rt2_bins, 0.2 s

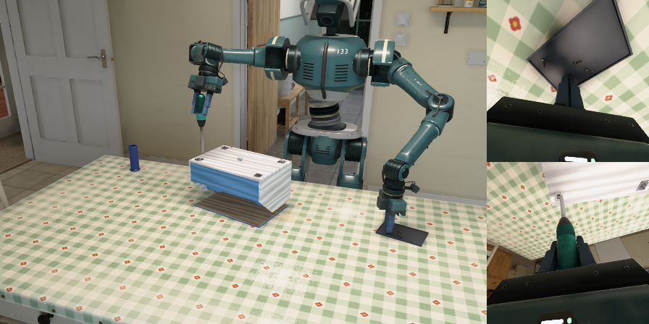R 514 -364 368, 44 -7 -90, 15 99 0, 34. L 500 302 21, 0 0 -100, 90 44 0, 2. Base. Camera 1869 270 757, -88 -31 -36, -33 94 0

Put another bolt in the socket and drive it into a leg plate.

0 126 138 134 128 128 128 253 127 127 143 126 129 119 246 128 128 128
